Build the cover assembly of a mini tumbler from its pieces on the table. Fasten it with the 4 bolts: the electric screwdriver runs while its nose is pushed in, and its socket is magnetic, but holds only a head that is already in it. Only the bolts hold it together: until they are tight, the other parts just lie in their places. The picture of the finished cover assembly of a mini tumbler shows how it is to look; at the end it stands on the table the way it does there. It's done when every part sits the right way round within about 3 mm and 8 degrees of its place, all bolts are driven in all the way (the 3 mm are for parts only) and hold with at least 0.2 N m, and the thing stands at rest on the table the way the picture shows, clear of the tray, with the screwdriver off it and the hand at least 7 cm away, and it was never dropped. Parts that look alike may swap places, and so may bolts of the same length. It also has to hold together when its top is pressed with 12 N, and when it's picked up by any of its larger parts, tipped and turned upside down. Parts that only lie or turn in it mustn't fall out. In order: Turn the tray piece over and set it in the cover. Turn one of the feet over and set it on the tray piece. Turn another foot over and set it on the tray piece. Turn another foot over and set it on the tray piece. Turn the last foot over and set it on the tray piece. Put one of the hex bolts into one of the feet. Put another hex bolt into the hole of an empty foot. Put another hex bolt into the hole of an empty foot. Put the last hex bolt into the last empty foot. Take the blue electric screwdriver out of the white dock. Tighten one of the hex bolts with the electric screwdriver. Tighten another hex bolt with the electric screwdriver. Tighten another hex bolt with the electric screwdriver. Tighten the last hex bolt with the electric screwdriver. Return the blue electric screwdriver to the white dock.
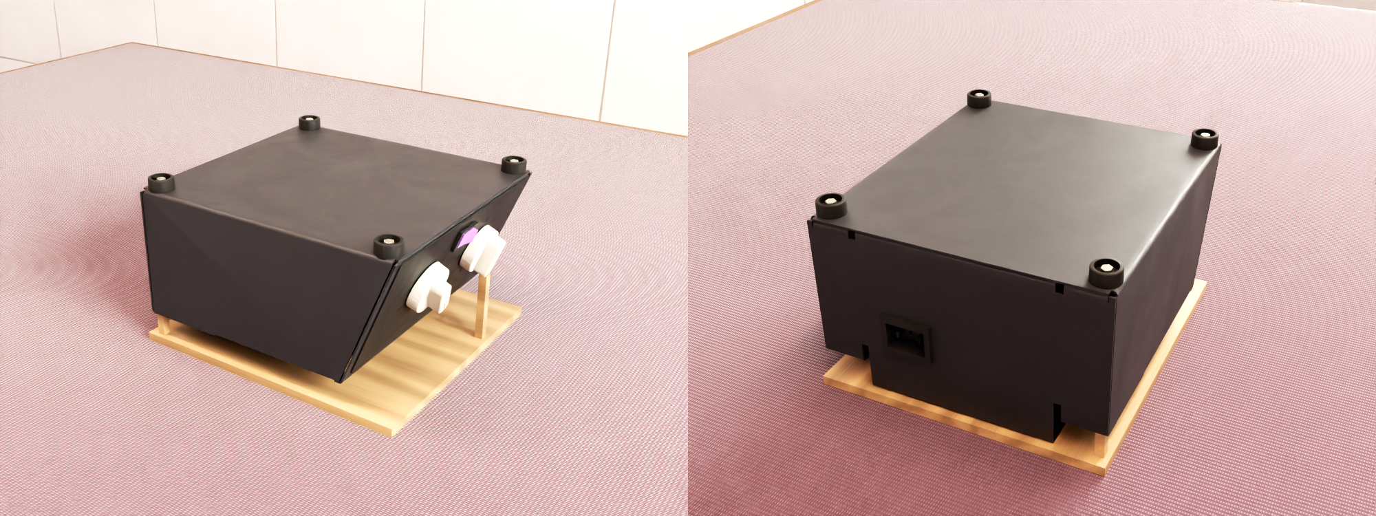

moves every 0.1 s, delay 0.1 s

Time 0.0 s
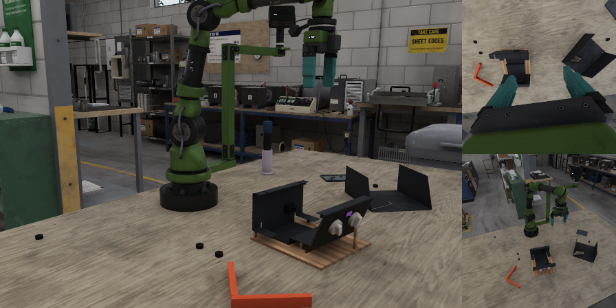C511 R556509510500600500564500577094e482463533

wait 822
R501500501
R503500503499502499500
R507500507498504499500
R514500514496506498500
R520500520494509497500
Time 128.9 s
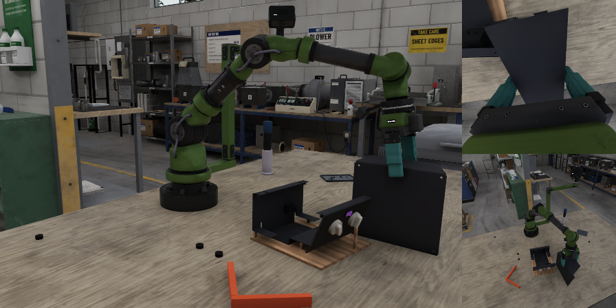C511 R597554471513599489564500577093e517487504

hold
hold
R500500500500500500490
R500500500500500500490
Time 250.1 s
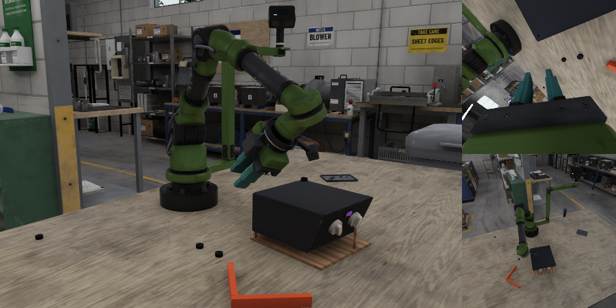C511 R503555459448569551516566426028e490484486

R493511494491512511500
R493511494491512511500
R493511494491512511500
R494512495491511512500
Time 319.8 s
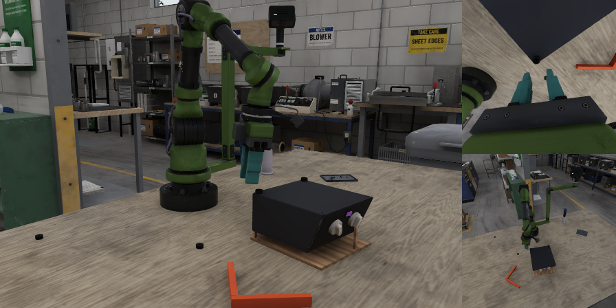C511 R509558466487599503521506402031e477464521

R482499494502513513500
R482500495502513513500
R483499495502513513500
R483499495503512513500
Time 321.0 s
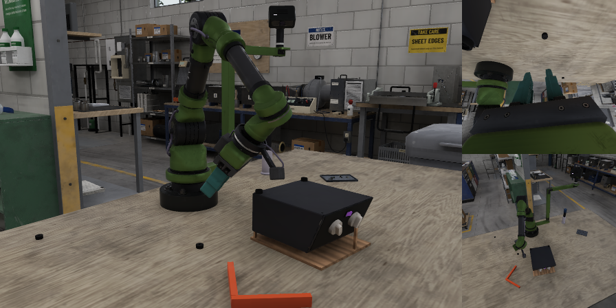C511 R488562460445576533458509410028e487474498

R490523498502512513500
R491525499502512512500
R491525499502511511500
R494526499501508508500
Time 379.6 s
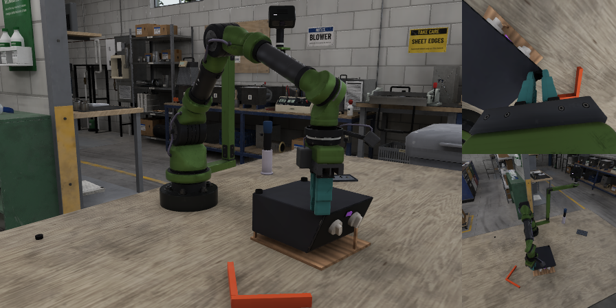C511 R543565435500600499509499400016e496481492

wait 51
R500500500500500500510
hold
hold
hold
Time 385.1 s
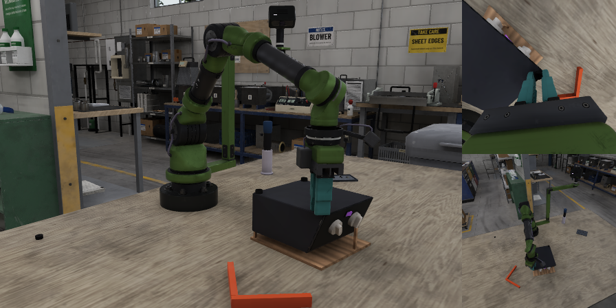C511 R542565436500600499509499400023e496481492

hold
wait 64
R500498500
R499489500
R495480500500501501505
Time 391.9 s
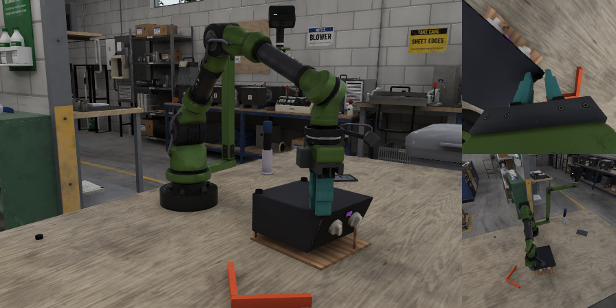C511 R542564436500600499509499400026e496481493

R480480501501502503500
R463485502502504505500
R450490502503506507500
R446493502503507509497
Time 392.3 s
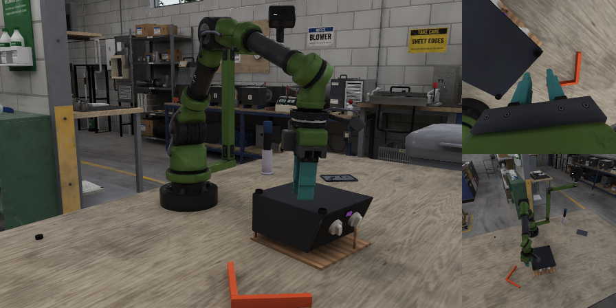C511 R531557436495600501505501400031e492477496

R445494502503507509500
R446494502503507509500
R445493503503507509500
R445493504503506508500
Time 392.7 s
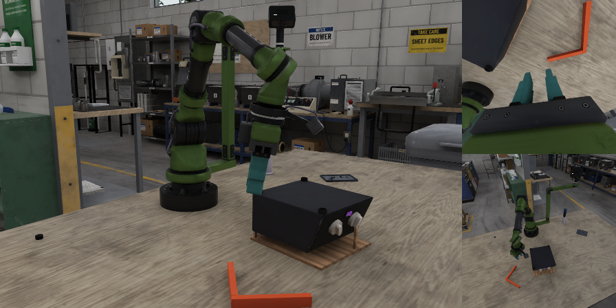C511 R508554437482598506494505400028e487473500

R445494504503506508500
R446494504503507509500
R447496505503507509500
R447498506502507509500
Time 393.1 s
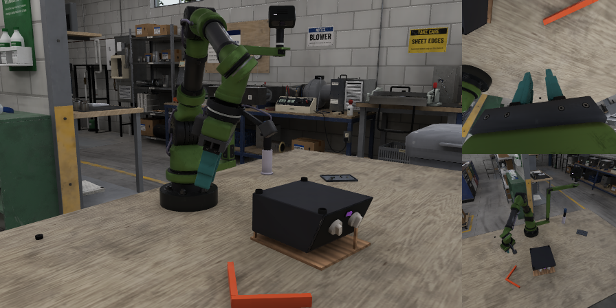C511 R484551439472595513483508402028e482471502

R447501508503506509500
R449502509503506509500
R450504511503507509500
R451505512502507509500
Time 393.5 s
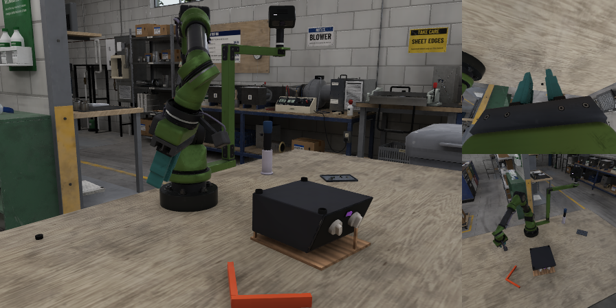C511 R462552442461590520472509404028e478470503

R451508513502507509500
R452510515503507509500
R452513517503507509500e490503492
R452515518503507509500
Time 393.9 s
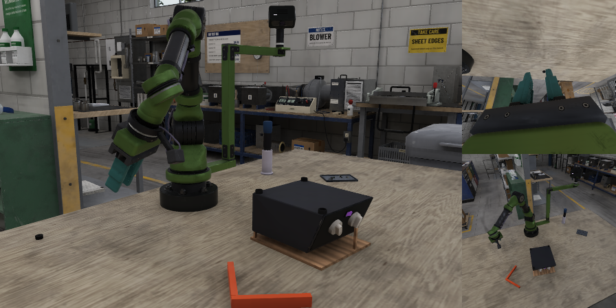C511 R440556448452583528461508408028e476471501

R453516519503507509500
R454517520503507509500
R454518521503507509500
R455519521502507509500
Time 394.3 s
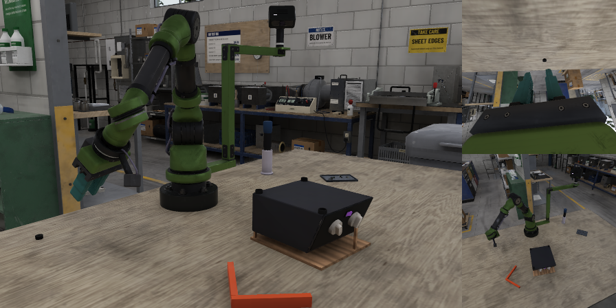C511 R420563457445575537450507413028e472473496

R455518520502507509500
R456518521503507509500
R457519520503506508500e485517480
R460520519502506508500
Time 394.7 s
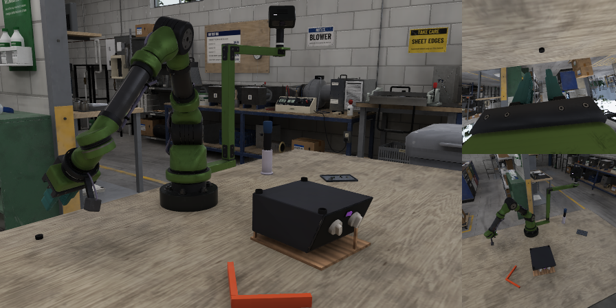C511 R400571466441566546441503420028e468479488

R470522514501505506500e493522478
R482523508501502504500
R492520503
R498514501
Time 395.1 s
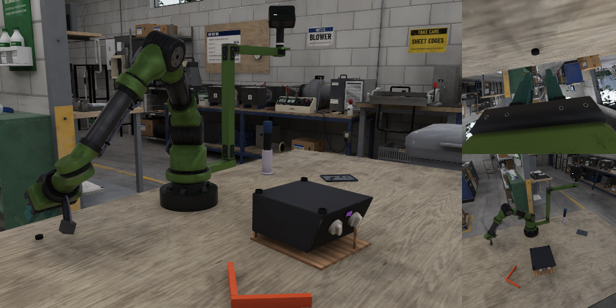C511 R389581471439560551436500423028e463488479

R500507499
hold
hold
hold
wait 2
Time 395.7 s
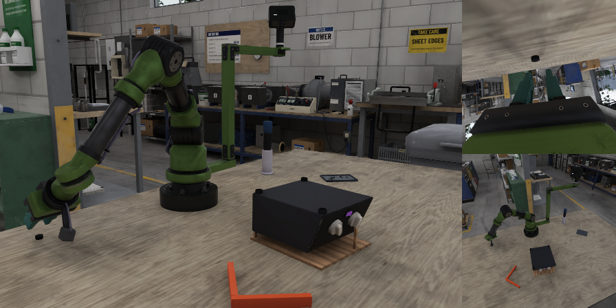C511 R389583471438560551436500423028e463491477

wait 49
R500505501
R499514502e502511492
R498521503
R498518502
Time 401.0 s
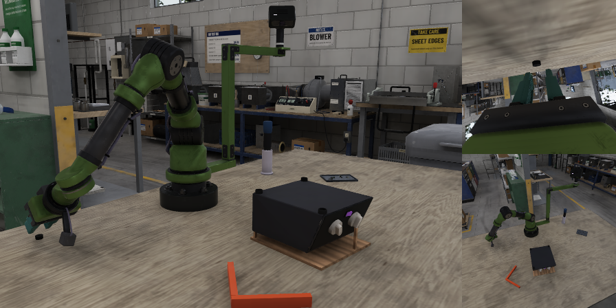C511 R388587472438560551436500423028e463493475

R500509501
R500502500
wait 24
R500500500500500500497
hold
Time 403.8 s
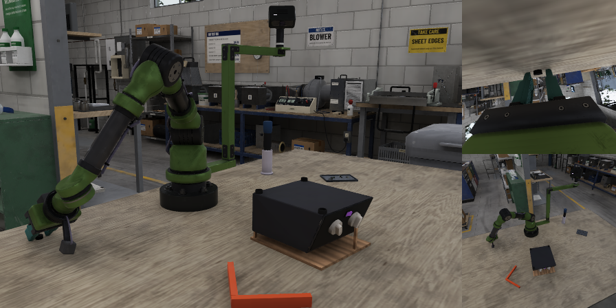C511 R388591472438560551436500423028e463496473

hold
R500500500500500500497
hold
R500500500500500500497
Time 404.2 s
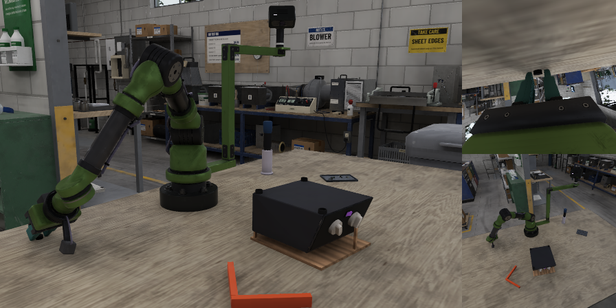C511 R388591472438560551436500423022e463496473

hold
R500500500500500500497
hold
R500500500500500500497
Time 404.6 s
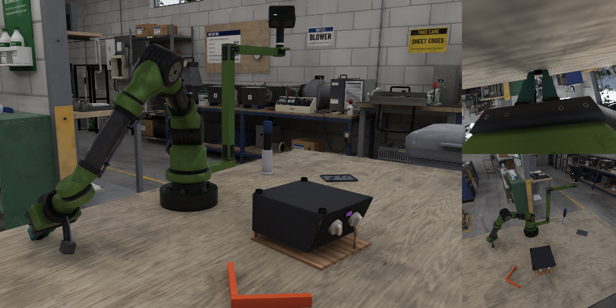C511 R388591472438560551436500423016e463496473

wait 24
R500497500
R500490500
R503480500
R507469500500499498500
R516465498499496495500
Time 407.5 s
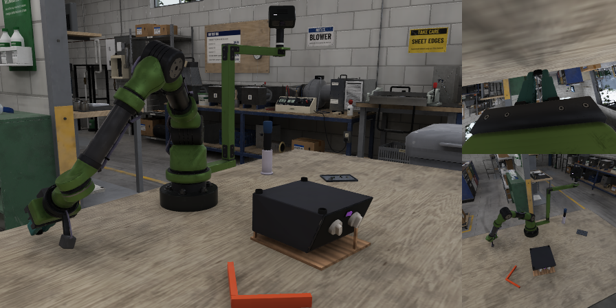C511 R389586472438560551436500423016e464493475

R528467497498493491500
R539471496498492487500
R544472496498491486500
R545473497498490486500
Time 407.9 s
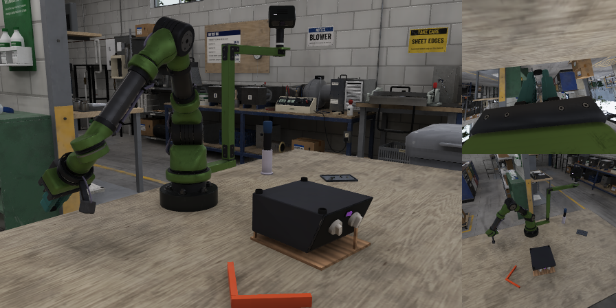C511 R400572471442569544444505417016e468478489

R546474497499490486500
R547476497499491486500
R548480497498492486500
R549484497498492486500
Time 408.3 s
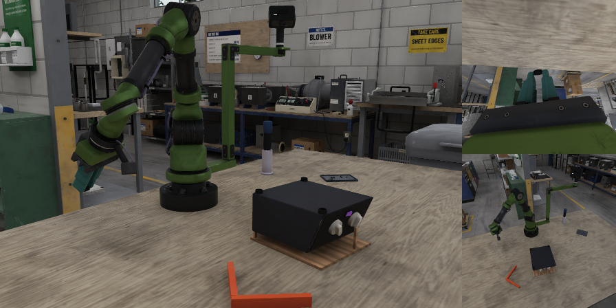C511 R420561470452581533459513410016e471467508

R551487497498492487500
R552490496499491488500
R553494496499492488500
R554498497498493488500
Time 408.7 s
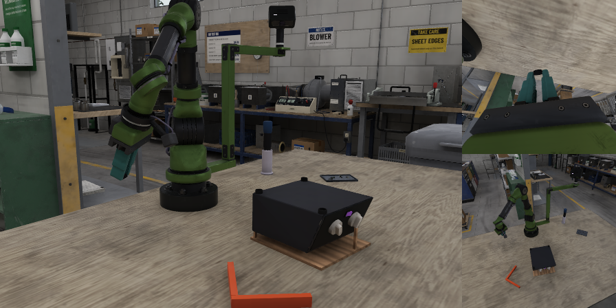C511 R441555468464590525474516405016e471463520

R555500497498493488500
R555500496499493489500
R556500496499493489500
R556500497498492488500
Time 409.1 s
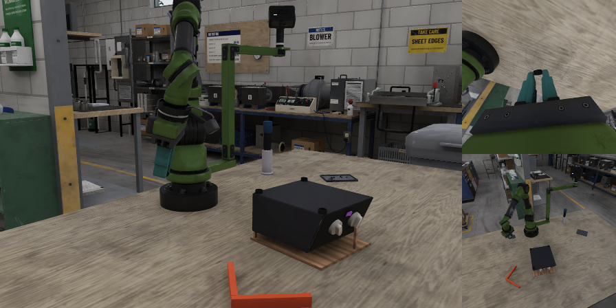C511 R465554467478595520488517402016e472463524

R556500497498492488500
R556500497498493489500
R555500496498493489500
R555500496498493488500
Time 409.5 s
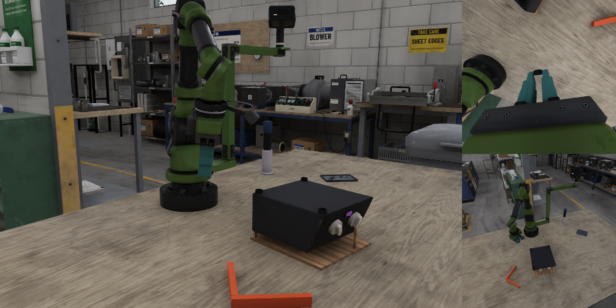C511 R489554466492598515502516401016e474463524

R556501497498493488500
R556501497498493489500
R556501497498492489500
R556500497498492488500
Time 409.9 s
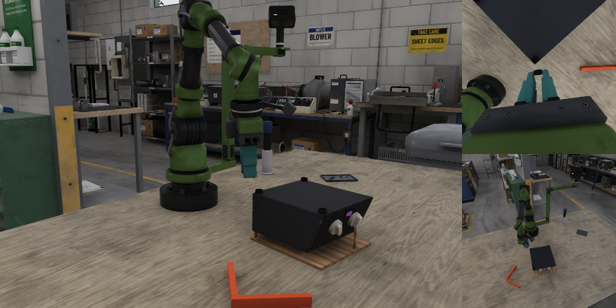C511 R513554465506599513515512402016e478464521

R556500497498493488500
R555499497498493489500
R554499497498493489500
R548503498498494490500
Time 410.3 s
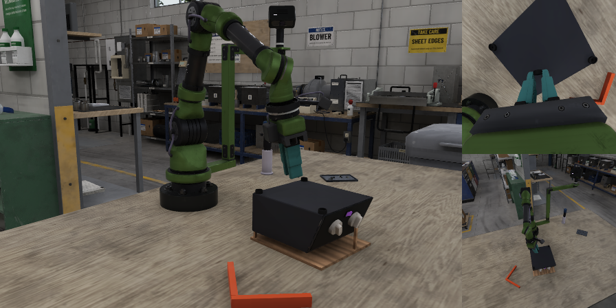C511 R537554464521597512528506404016e484466515

R535510498498495492500
R520515499499497495500
R507515499
R501511500e499502494
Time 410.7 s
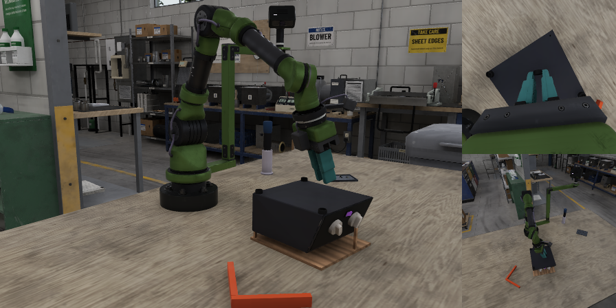C511 R553557463531594512535501406016e490469510

hold
hold
hold
hold
hold
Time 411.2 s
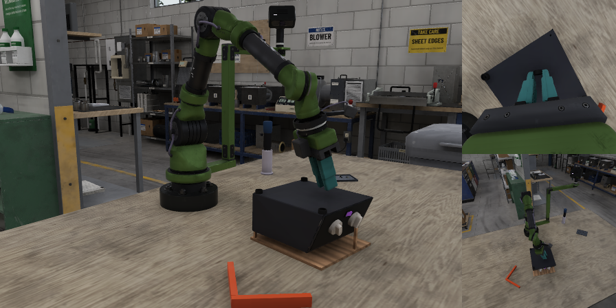C511 R553560463531594512535500406016e490470508

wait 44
R500501500
R500506499
R500512499
R500511499
hold
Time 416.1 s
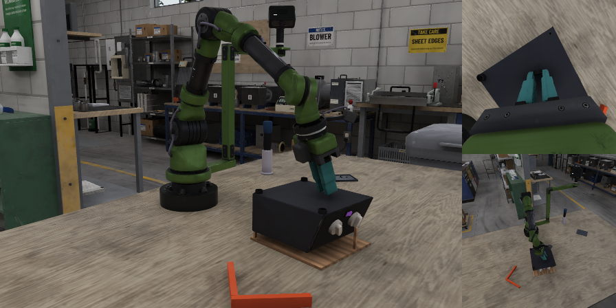C511 R553563463531594512535500406016e490470507

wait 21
R500500500500500500511
hold
hold
hold
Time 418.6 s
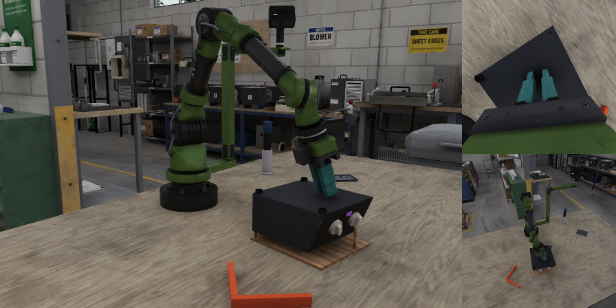C511 R553564463531594512535500406016e491471507

hold
hold
hold
hold
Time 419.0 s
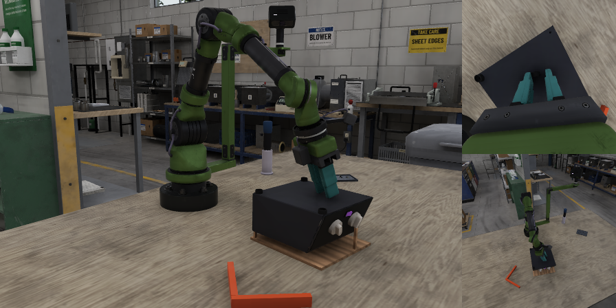C511 R553564463531594512535500406027e491471507

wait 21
R500499500
R500494500
R501490501499500501500
R503489504498500505500
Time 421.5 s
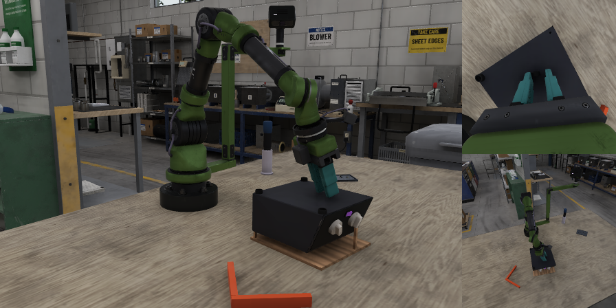C511 R553563463531594512535500406027e490471507

R506492508497500509500
R508497512496500512500
R509500514495500515500
R510502514494500515500
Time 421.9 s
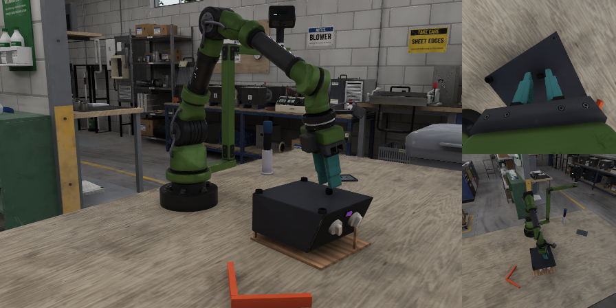C511 R555560466520598508535500406027e493470511

R508503512494500513500
R504506508496500509500
R500507503499500505500
R496505499
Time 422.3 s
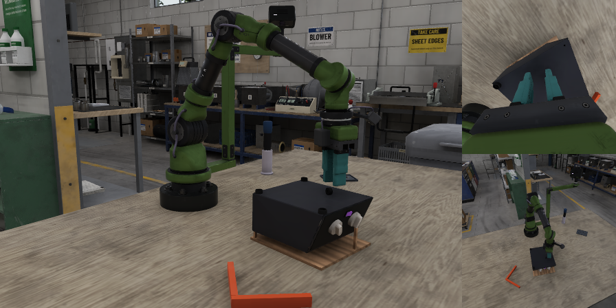C511 R558561471501600500535500406027e500472513

R493502497500500500500
R492500497
R493497497
R495493498
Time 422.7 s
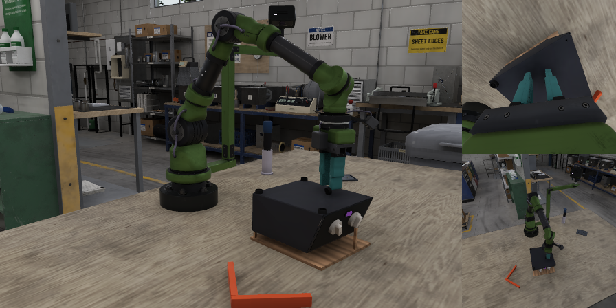C511 R556562470500600500535500406027e500472513

R496491497
R494494492
R491498488
R490501487
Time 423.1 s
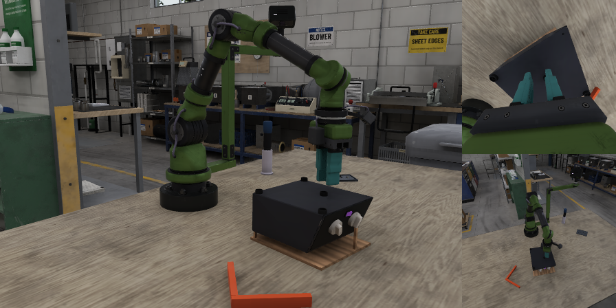C511 R553559468500600500535500406027e498471513

R491502488
R493502491
R496501495
hold
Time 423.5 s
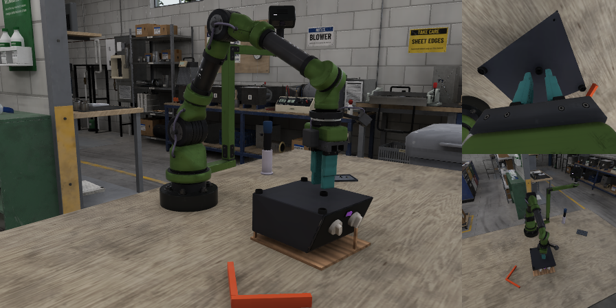C511 R550560464500600500535500406027e497471512

R499500499
hold
hold
hold
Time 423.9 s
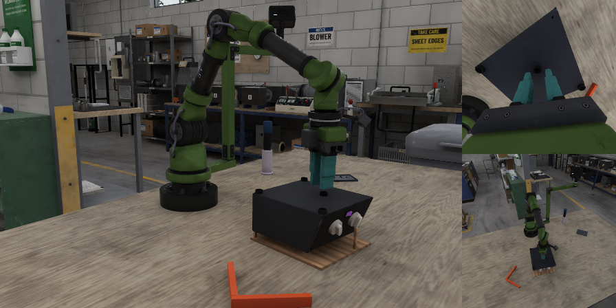C511 R549560463500600500535500406027e497471511

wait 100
R501503500
R501509501
R501514502
R501512502
R501506501
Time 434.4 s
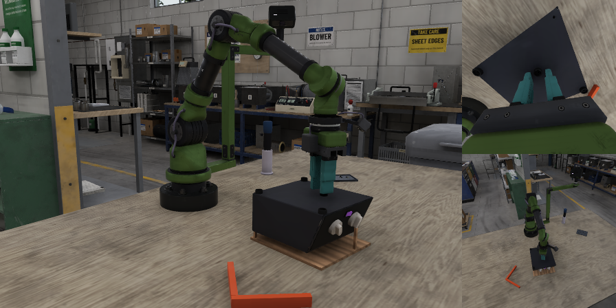C511 R549563463500600500535500406027e498472511

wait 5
R500500500500500500497
hold
hold
hold
hold
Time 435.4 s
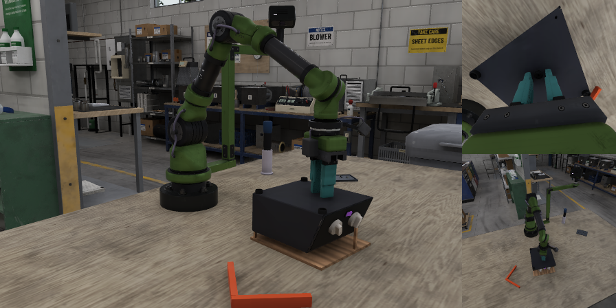C511 R550565464500600500535500406027e499472510

R500500500500500500497
hold
R500500500500500500497
hold
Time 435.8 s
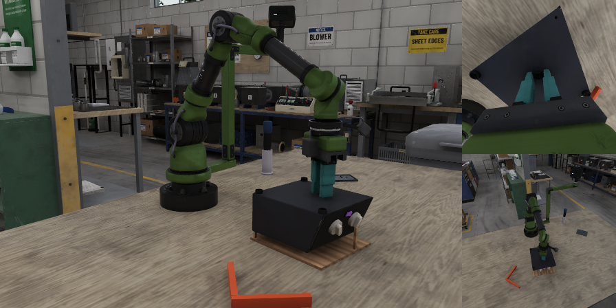C511 R550565464500600500535500406021e499472510

R500500500500500500497
hold
R500500500500500500497
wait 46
R500499500
R503491500
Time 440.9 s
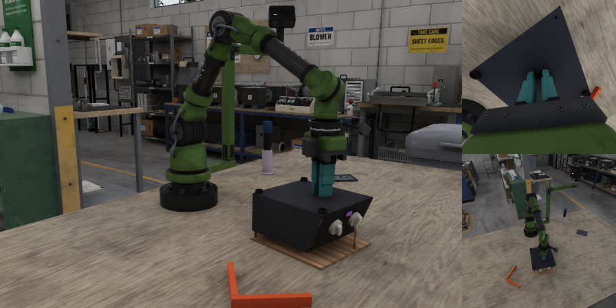C511 R550565464500600500535500406016e499472510

R507481499
R517476497
R527477495
R532489495
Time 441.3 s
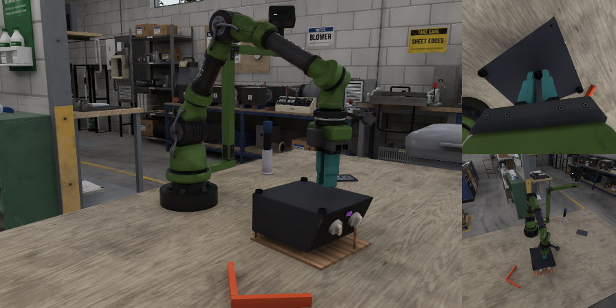C511 R553558463500600500535500406016e499472511

R533503496
R530515497
R525520497
R514515498
